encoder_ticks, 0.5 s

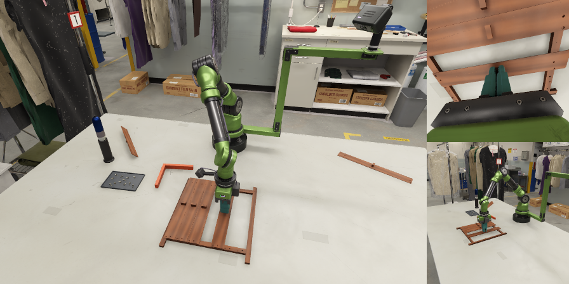R joints 17 40 34 103 -43 55 -76, 424 65 28, 0 0 -100, -100 -3 0, 7. Camera 987 174 691, -80 -21 -56, -24 97 -2
2246,2498,2434,3215,1560,2673,1185,7

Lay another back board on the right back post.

2249,2501,2436,3214,1562,2674,1179,24
